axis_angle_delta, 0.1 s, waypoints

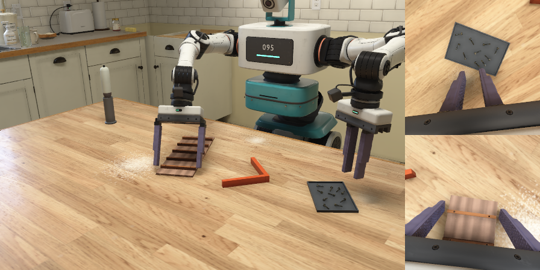R 701 40 789, 40 22 -89, 46 -89 -1, 117. L 543 492 832, 6 -4 -100, -44 -90 1, 30. Base. Camera 1455 799 1275, -71 -62 -35, -65 76 -3

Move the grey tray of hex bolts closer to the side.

right position: -0.7 -1.1 2.0; rotation: 0.34 0.05 0.94 0.8
left position: 1.1 -1.3 -0.7; rotation: 0.00 0.09 1.00 21.6; gripper: 9.0
base: 0.0 0.0 0.0
